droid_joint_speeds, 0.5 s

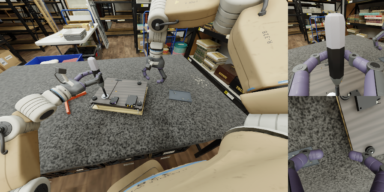R joints 130 26 -129 82 -73 35 110, 464 -301 911, 0 2 -100, 86 50 1, 44, tips 0 -31 130, 0 30 131. L joints 42 -5 -8 92 -54 -28 123, 562 -35 991, 57 -82 -5, -82 -57 2, 25, tips 0 21 145, 0 -20 146. Torso joints 375. Base. Head -29 46. Camera 107 -41 1244, 61 -34 -72, -49 -87 0

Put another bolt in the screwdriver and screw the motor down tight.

[0.00, 0.00, 0.00, 0.00, 0.00, 0.00, 0.00, 0.65, 0.000, 0.000, 0.000, 0.000, 0.000, 0.000, -0.01, 0.00, 0.00, 0.00, 0.01, 0.01, -0.01, 0.92, 0.000, 0.000, 0.000, 0.000, 0.000, 0.000, 0.000, 0.000, 0.000, 0.000, 0.00, 0.00]
